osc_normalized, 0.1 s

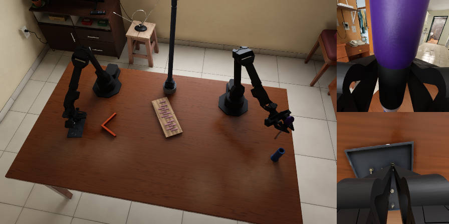R 401 -553 15, 1 0 -100, -14 99 0, 2. L 401 712 290, 81 59 0, 59 -81 1, 29. Camera 1114 200 1395, -54 -10 -83, -18 98 -1

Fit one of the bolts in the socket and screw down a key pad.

[-0.001, 0.002, 0.000, 0.003, 0.002, -0.003, 1.00, 0.006, -0.008, -0.003, -0.001, 0.005, -0.006, 0.41]
